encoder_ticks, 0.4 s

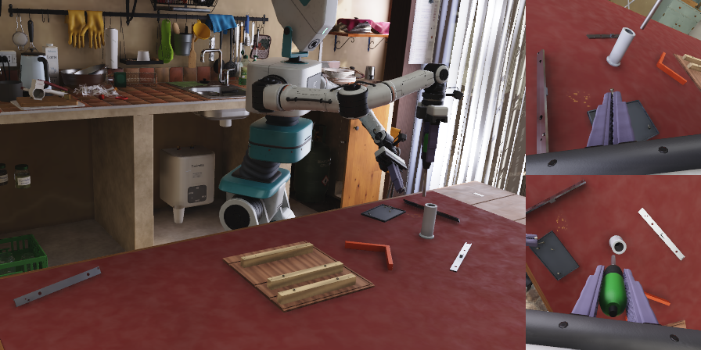R joints 94 22 -77 71 -94 105 22, 562 -146 262, 5 -3 -100, 42 -90 5, 30. L joints 58 55 -90 107 -81 12 -3, 479 49 86, 37 -80 -48, -62 -60 51, 2. Torso joints 352. Base. Camera 589 -1949 702, -29 91 -29, 95 31 5
3119,2303,1174,2851,974,3241,2302,30,2710,2671,1025,3269,1130,2186,2019,2,352,0,0,2048

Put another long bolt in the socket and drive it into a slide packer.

3187,2171,1122,2767,1053,3226,2291,0,2433,2650,1339,3229,1386,2263,1485,4,343,0,0,2048
